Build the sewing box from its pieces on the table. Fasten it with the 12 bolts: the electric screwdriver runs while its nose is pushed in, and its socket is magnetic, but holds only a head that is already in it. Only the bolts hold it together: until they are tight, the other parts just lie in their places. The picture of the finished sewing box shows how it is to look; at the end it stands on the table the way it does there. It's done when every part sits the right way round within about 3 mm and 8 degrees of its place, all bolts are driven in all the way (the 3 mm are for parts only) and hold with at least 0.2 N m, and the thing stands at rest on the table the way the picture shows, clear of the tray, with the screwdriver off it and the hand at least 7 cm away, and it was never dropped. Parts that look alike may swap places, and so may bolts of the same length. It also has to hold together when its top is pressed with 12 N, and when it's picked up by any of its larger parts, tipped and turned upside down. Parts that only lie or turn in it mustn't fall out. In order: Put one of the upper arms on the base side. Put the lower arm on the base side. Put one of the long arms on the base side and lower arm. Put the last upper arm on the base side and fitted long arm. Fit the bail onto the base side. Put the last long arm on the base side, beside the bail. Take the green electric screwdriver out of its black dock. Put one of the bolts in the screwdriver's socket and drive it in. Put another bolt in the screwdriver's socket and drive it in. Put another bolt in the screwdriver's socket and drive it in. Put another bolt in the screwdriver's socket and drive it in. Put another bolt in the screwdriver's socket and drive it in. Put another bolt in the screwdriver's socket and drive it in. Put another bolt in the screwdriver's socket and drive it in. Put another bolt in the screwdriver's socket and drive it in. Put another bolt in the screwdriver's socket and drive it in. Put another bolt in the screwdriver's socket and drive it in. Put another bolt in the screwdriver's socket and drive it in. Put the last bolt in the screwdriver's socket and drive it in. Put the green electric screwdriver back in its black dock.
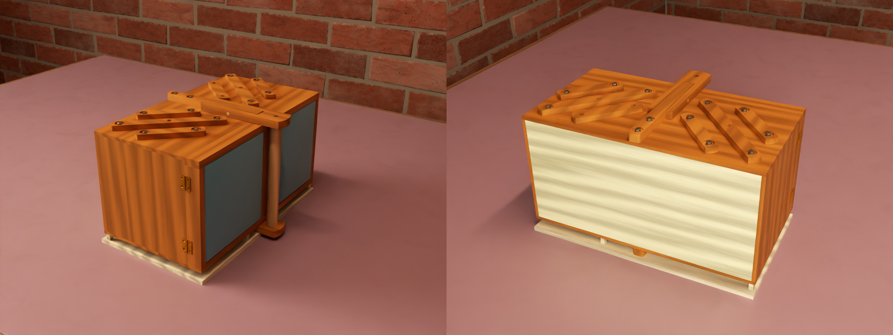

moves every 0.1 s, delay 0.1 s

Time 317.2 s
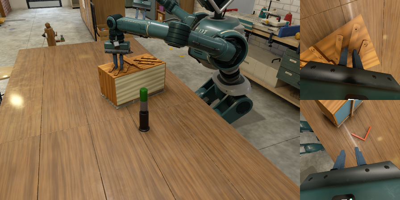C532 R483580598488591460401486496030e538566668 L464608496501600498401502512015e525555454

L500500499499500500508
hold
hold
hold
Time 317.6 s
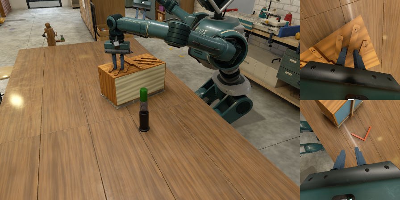C532 R483580598488591460401486496030e538566668 L464608496501600497401502512023e525555454

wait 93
L500499500
L500494500
L500487500
L501477500
L503474497500501500533
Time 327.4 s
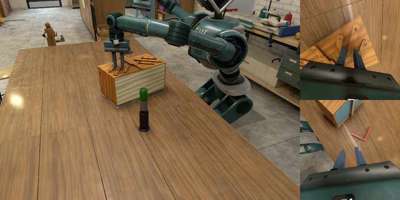C532 R483580598488591460401486496030e538566668 L464604496501600497401502512023e525553455

L506479490500503500500
L509486480500507499500
L514489471501515499500
L518491465501523500500
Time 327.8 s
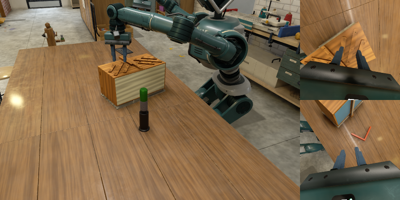C532 R483580598488591460401486496030e538567668 L467596491502600497402502517044e528551452

L519491461500530500500
L519492461499533500500
L518495464500534500500
L517498465500534500500
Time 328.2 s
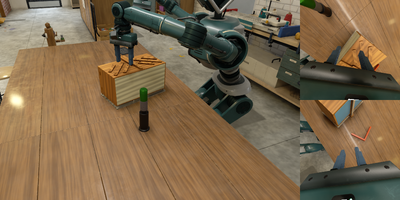C532 R483580598488591460401486496030e538567668 L475592474500600497417502556056e537552439

L517500466500535499500
L518502467500535499500e522508480
L518504466500534500500
L518505465500534500500
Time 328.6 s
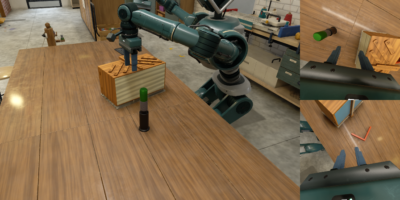C532 R483580598488591460401486496030e538567668 L482592459499600498456502590056e547556429

L519507464500534500500
L519509465500532500500
L517509468500526500500
L513507473499518500500
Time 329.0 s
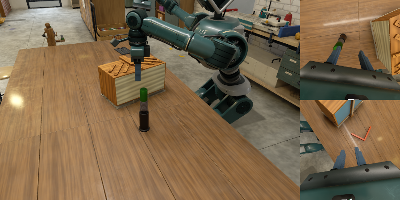C532 R483580598488591460401486496030e538567667 L490595443497600499505501600056e557563420

L509505482499511499500
L505502490500505499500
L502501495
hold
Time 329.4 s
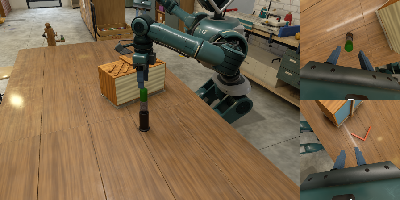C532 R483580598488591460401486496030e538567667 L494597435498600499524502597056e563566417

L500500500500500500500
hold
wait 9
L499497500
L499493500
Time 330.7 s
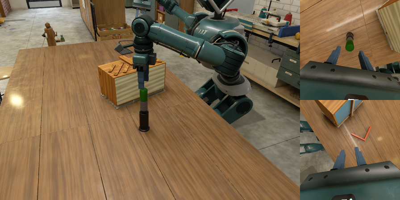C532 R483580598488591460401486496030e538567667 L494597434498600499524502597056e563566417

L500500500
L501516500500500500490
L500529499e506507496
L499534499
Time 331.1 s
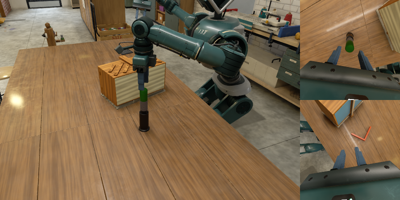C532 R483580598488591460401486496030e538567667 L494602434498600499524502597046e564568416

L499534500
L499532499
L500526499
L501520500
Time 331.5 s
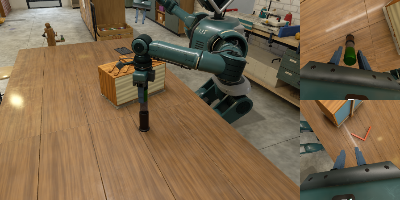C532 R483580598488591460401486496030e538567668 L493615434498600499524502597046e565571415

L501515500
L500513500
L499511500
L499510500
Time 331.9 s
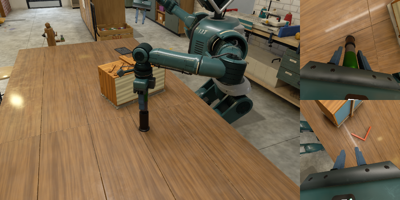C532 R483580598488591460401486496030e538567668 L493621434498600499524502597046e566573415

L500507500
hold
hold
L500502500500500500460
L500502500500500500460
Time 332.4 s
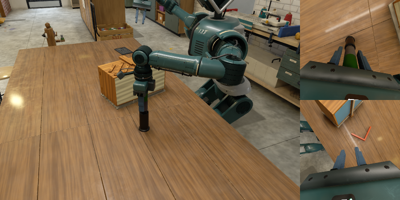C532 R483580598488591460401486496030e538567668 L493623434498600499524502597046e565574415

L501502500500500500460
hold
L500502499
hold
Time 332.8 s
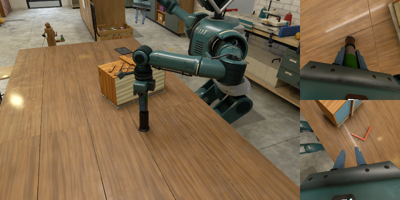C532 R483580598488591460401486496030e538567668 L493623434497600499524502597031e566574415

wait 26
L500499499
L500494499
L500487499
L500481500
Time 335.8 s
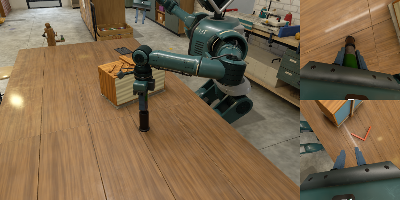C532 R483580598488591460401486496030e538567668 L493622434498600499524502597031e566574415

L500475501
L500469501e498488503
L500461501
L501455500
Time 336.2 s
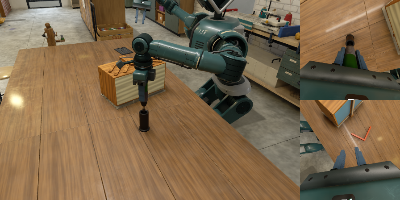C532 R483580598488591460401486496030e538567667 L493610434498600499524502597031e565571415

L501452502
L502452507
L504457517
L506464527e495476509
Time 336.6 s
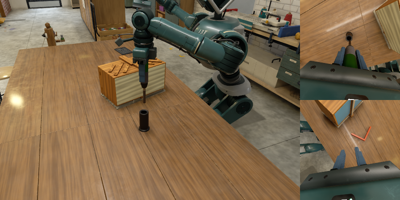C532 R483580598488591460401486496030e538567667 L494590436497600499524502597031e562564418

L507468533e499469512
L506468536e500465516
L506469538e500464519
L507469538e500467519
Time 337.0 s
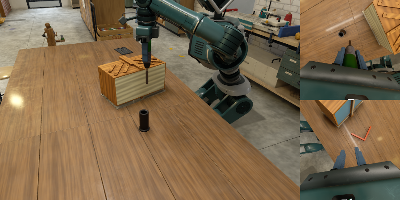C532 R483580598488591460401486496030e538567668 L497576451498600499524502597031e561552423

L507472533
L505476527
L503482520
L502488513
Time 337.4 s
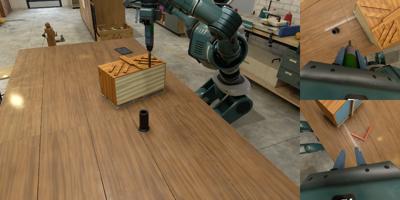C532 R483580598488591460401486496030e538566668 L499564465498600499524502597031e559541431

L501494506
hold
L500499500
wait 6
B500498500
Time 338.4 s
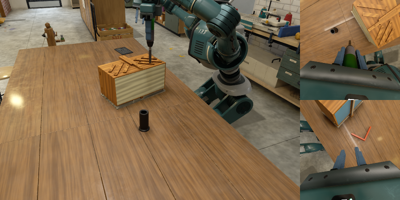C532 R483580598488591460401486496030e538567668 L499562467498600499524502597031e559539433

B500494500
B500487500
B500481500
B500476500
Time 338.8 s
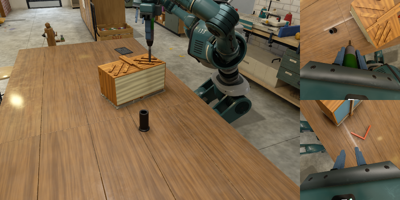C532 R482580602488591460401486496030e538566670 L499562471498600499524501597031e558539435

B499472500
B499468500
B500466500
B500466500
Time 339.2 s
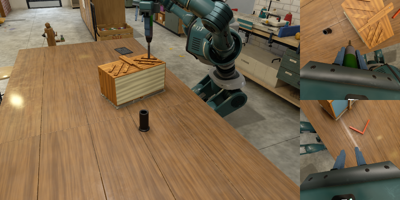C532 R481580617488591460401486496030e537566686 L498562486497600499524502597031e557539451

B500466500
B499468500
B499470500
B500474500
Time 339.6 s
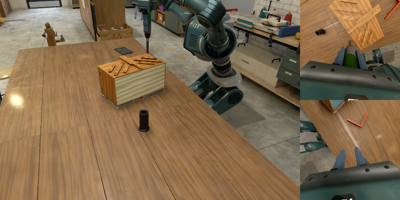C532 R480580629488591460401486496030e535566697 L497562498498600499524502597031e556539462

B500479500
B500485500
B500491500
hold
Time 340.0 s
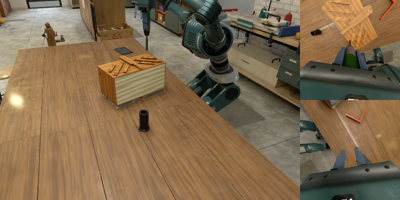C532 R479580638488591460401486496030e535567707 L496562507498600499524502597031e555539472

hold
hold
hold
hold
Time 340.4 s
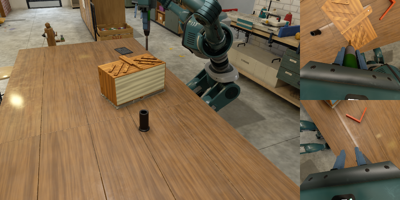C532 R479580638488591460401486496030e534567707 L496562507498600499524502597031e555539472

hold
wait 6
R500496500 L500495500
R500488500e500488500 L500487500e500488500
R500480500e501479501 L500479500e500479499
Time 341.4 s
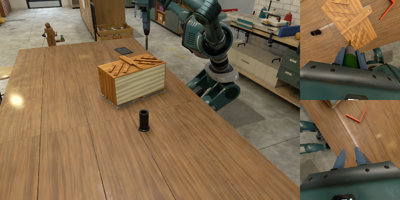C532 R479579638488591460401486496030e534566707 L496561507498600499524502597031e555539473

R501475500e501473501 L501474501e500473498
R501473500e500472501 L500472500e500471498
R500471500e500470501 L500470500e500468498
R500472501e499471501 L500471500e499469497
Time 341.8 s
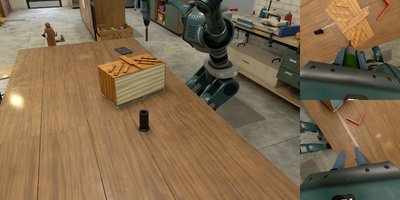C532 R479567638488591460401486496030e535556707 L496549507498600499524502597031e555528473

R500476501e499475502 L500475500e499472495
R500482500e498481503 L500482500e499477494
R500490500 L500489500e498485494
Re499496502
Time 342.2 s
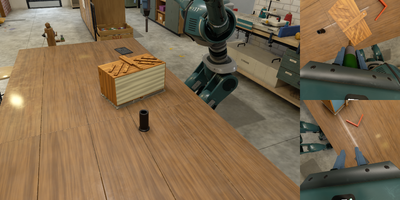C532 R479558638488591460401486496030e535545707 L496540507497600499524502597031e555518474

hold
hold
hold
hold
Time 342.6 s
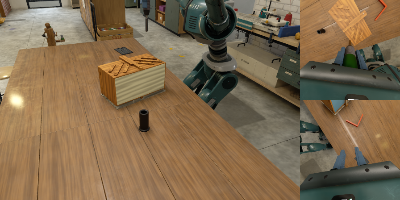C532 R479558638488591460401486496030e535544707 L496540507498600499524502597031e555516472

hold
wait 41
R499502501500500500481
R498506503500501499500
R496513507501503498500
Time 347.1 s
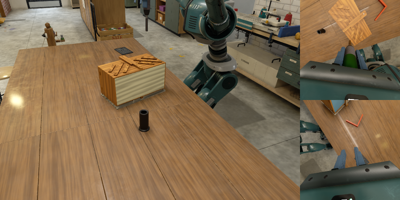C532 R479558638489591460401486496022e534544707 L496540507498600499524502597031e555516473

R493522512501505498500
R491531516502507496500
R488537520503510494500
R486541522504514493500
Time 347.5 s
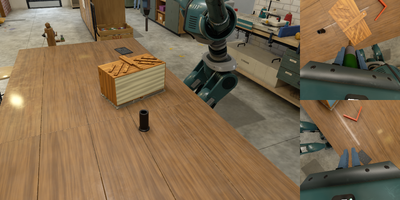C532 R475569644490592463401491505011e536548709 L496540507498600499524502597031e555516473

R486545521504516493500
R487545520505516493500
R487544520506517493500e498505500
R486543521506519493500
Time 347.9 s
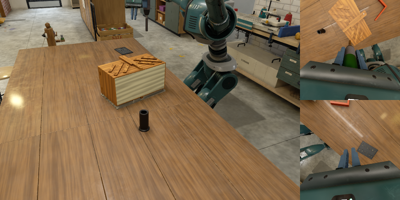C532 R468591655493596473405502531011e536553710 L496539507497600499524502597031e555516472

R486542522506519493500
R486543523506519494500
R486543524507519495500
R486543523507519495500
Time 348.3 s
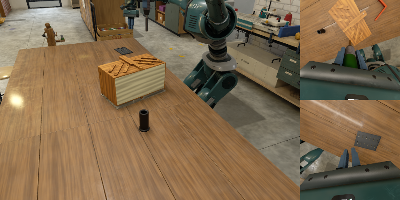C532 R463608664496598482417507555011e534555709 L496540507498600499524502597031e555516472

R486544522506518496500
R485544522506516497500e486506491
R485543522506515497500
R486539520505513498500
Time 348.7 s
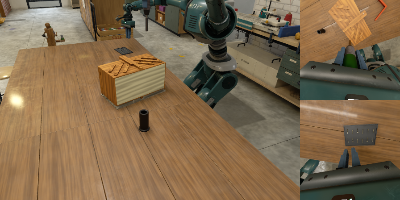C532 R457628674500600492434506575011e529559706 L496540507498600499524502597031e555516472

R489535517504510499500
R492527514503507500500
R494517510502504500500
R496509505501502500500
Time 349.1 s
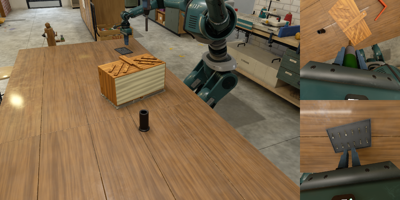C532 R452641682501600498445503584011e523563702 L496540507498600499524502597031e555516472

hold
hold
hold
hold
hold
